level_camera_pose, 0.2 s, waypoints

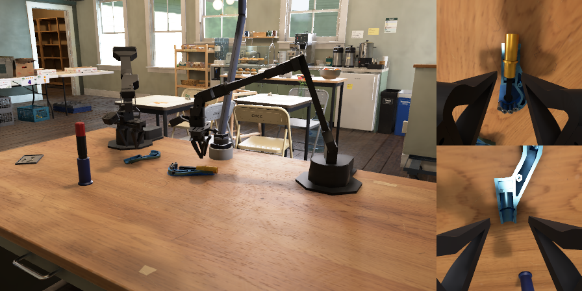R -343 374 1381, 0 100 0, 82 0 -58, 54. L -58 374 1256, 1 100 2, -21 2 -98, 34. Camera 450, 0 26 96, 100 0 0
R414593595500600500582500442054 L485593564501600502479502402034

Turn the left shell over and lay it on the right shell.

R414594595500600500581500441054 L486593564502600500479501402034
